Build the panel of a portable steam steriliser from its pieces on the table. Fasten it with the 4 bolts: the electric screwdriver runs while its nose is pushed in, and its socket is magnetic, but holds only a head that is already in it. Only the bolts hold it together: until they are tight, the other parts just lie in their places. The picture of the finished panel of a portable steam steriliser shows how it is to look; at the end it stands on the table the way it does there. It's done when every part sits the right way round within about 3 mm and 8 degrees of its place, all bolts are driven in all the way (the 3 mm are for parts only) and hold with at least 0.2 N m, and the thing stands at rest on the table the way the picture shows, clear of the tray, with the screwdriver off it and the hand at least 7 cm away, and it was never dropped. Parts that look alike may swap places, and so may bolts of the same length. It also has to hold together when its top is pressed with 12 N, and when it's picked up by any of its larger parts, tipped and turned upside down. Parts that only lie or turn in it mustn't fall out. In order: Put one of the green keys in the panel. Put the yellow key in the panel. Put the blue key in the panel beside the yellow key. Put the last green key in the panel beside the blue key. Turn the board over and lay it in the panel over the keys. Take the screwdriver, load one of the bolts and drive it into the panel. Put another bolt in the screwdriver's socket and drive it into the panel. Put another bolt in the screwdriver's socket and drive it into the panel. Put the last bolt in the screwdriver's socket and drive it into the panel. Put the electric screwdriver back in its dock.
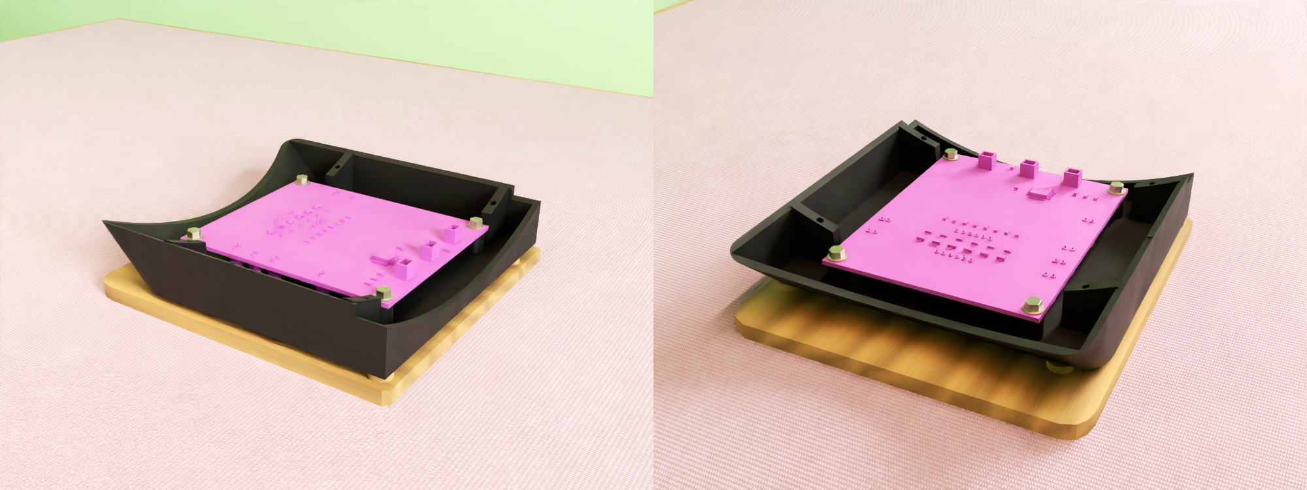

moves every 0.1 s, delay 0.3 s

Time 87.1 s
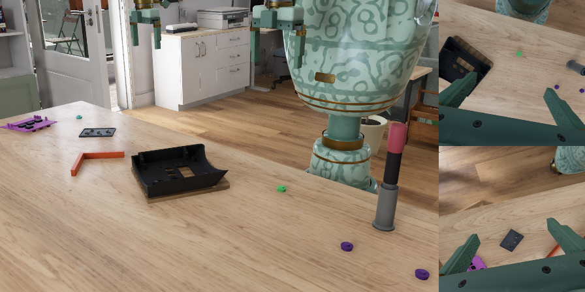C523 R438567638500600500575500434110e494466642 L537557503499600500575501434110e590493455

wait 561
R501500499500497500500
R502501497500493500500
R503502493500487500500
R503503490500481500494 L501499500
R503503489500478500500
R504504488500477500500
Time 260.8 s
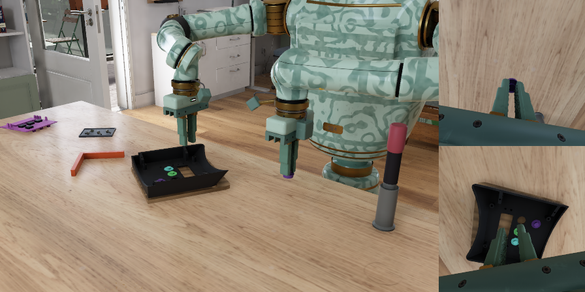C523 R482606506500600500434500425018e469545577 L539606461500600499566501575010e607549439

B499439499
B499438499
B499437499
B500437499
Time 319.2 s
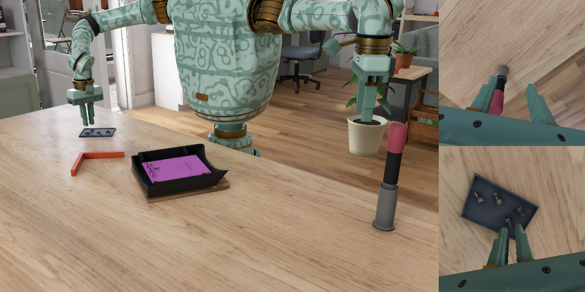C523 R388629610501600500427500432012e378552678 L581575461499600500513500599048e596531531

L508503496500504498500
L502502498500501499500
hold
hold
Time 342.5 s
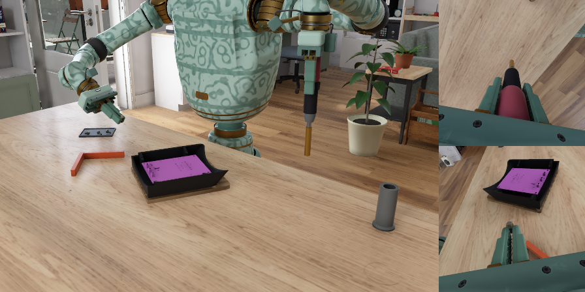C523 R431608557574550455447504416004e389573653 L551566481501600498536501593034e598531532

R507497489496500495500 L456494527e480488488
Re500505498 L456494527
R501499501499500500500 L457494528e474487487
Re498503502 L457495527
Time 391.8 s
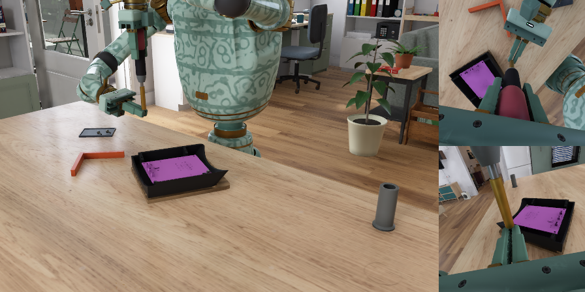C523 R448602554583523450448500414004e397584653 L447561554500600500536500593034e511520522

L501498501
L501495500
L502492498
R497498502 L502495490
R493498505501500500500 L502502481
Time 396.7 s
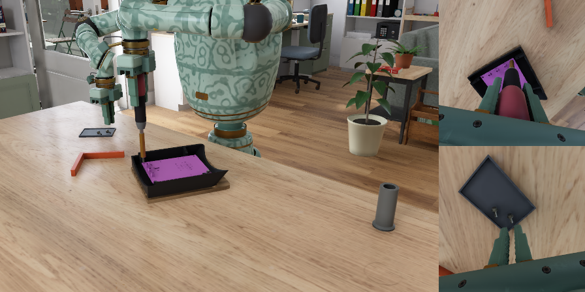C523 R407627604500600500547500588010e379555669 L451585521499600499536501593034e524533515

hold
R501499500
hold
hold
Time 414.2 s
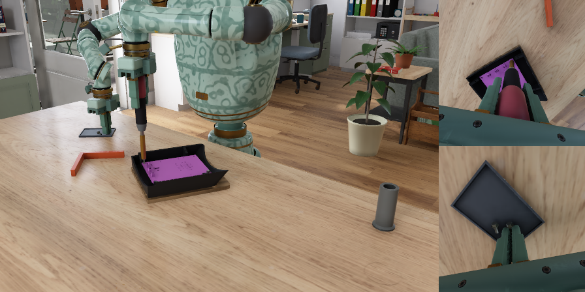C523 R404636605500600500549500587004e380559669 L452587522499600499536501593034e524534515

hold
L500499500
hold
L501499500501500500500
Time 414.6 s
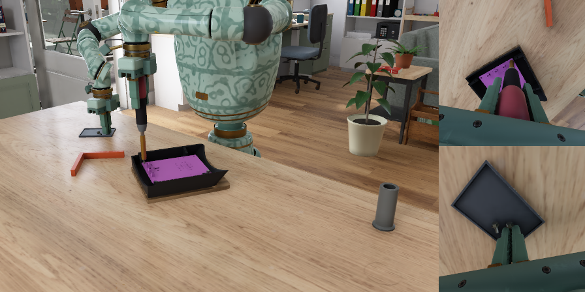C523 R404636605500600500548500587004e380559669 L452587522499600499536502593034e524534515

hold
hold
hold
hold
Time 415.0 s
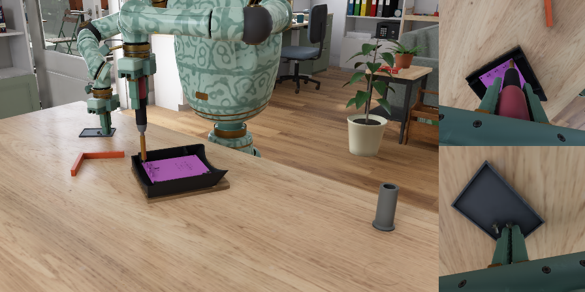C523 R404636605500600500549500587004e380559669 L452587522499600499536501593034e524534515

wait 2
L500500500
L500502500
L501505501
L501505501
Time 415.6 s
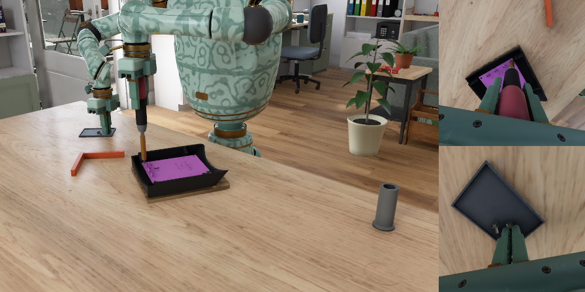C523 R404636605500600500549500587004e380559669 L452587522499600500536501593034e524535515

L500505501
L500507501
hold
hold
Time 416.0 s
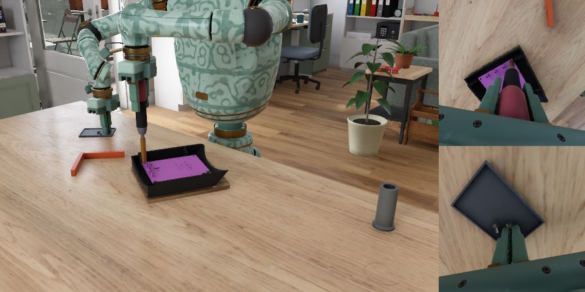C523 R404636605500600500549500587004e380559669 L452589522499600500536501593034e524536515

L501505500
hold
hold
L500505501
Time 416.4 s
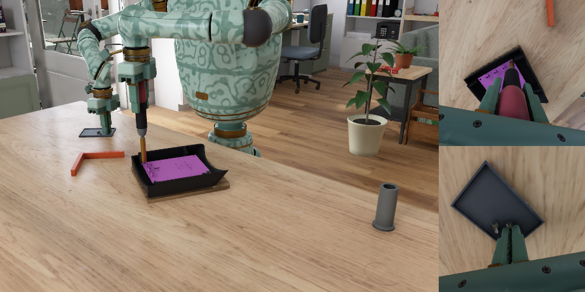C523 R404636605500600500549500587004e380559669 L452590522499600499536501593034e524536515

L501506501
hold
hold
L500506500
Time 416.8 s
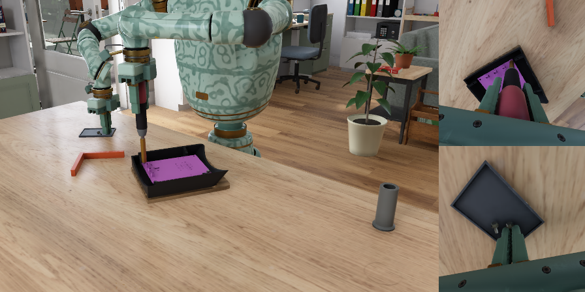C523 R404636605500600500548500587004e380559669 L452590522499600499536501593034e524536515

hold
hold
hold
hold
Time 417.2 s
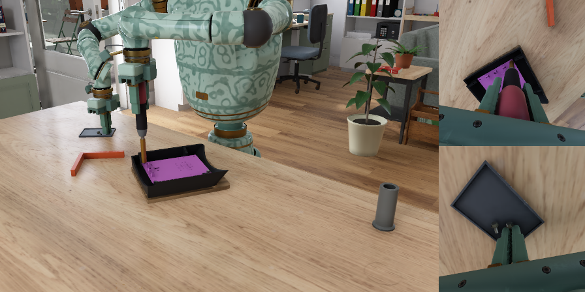C523 R404636605500600500549500587004e380559669 L452591522499600500536501593034e524536515

L501506501
hold
hold
L501506500
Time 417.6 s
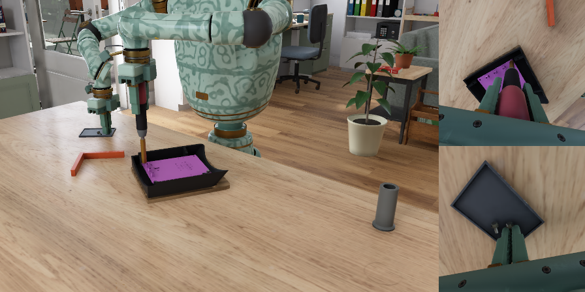C523 R404636605500600500548500587004e380559669 L452591522499600499536501593034e524536515

hold
hold
hold
L500506500
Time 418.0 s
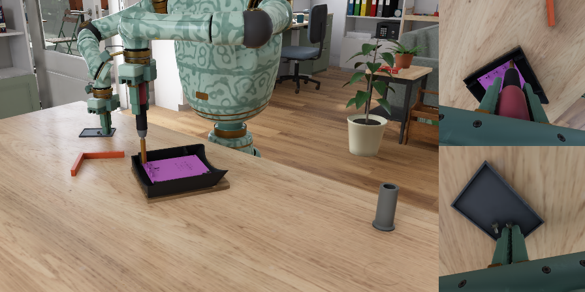C523 R404636605500600500549500587004e380559669 L452591522499600499536501593034e524537515

hold
L501506501
L501506501
hold
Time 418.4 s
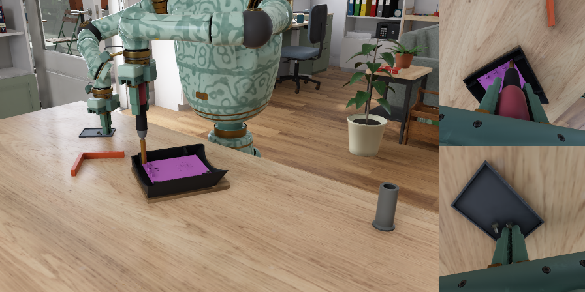C523 R404636605500600500549500587004e380559669 L452591522499600500536501593034e524537515

hold
hold
hold
hold
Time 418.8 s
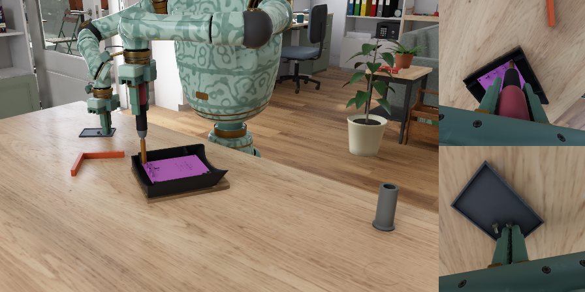C523 R404636605500600500549500587004e380559669 L452591522499600499536501593034e524537515

hold
hold
hold
hold
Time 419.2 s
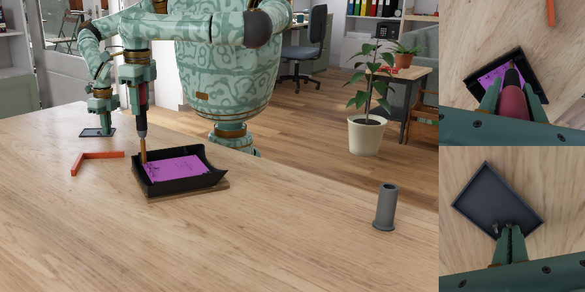C523 R404636605500600500549500587004e380559669 L452591522499600499536501593034e524537515

hold
hold
hold
hold
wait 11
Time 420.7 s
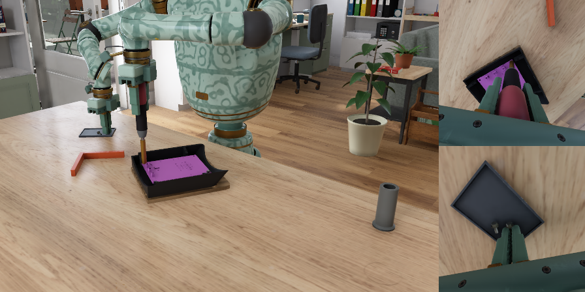C523 R404636605500600500549500587004e380559669 L452591522499600499536501593034e524537515

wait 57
R501497500 L501502500
R501492500 L502497501
R501485498500498500500 L500487503
R502480497499495499500 L497476505
R504480494496490498500 L493463513
R507486489493485497500 L491458522
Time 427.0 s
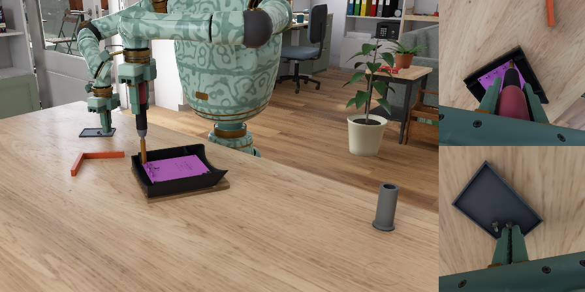C523 R404634605500600500548500587004e380558670 L452590522499600500536501593034e525536515

R509491484491481496500 L490457526
R511493482491478495500 L489457526500500499500
R511494483490478495500 L487459526
R510494483490478495500 L486461527
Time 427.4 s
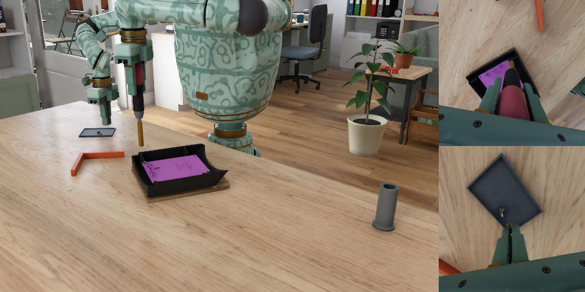C523 R406626601504600494535504594004e379555670 L449577527499600500536501593034e521528516

R509495483489479496500 L488470523
R510495482488479498500 L492483517
R511495482487479499500 L496494510
R510494483487480499500 L499502503
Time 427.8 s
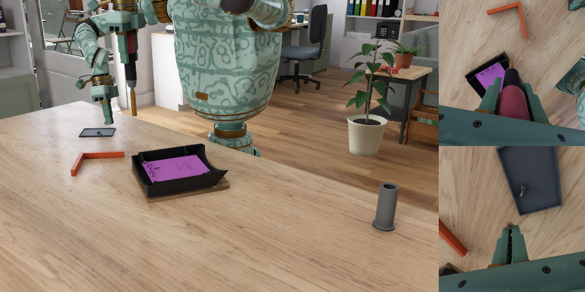C523 R411623594515597483502516599004e379555670 L443559539500600500536500593034e512516522

R510493483486480499500e500500498 L501503500
R510492483486480500500 L501501500
R510492484486480500500
R510493484485480501500
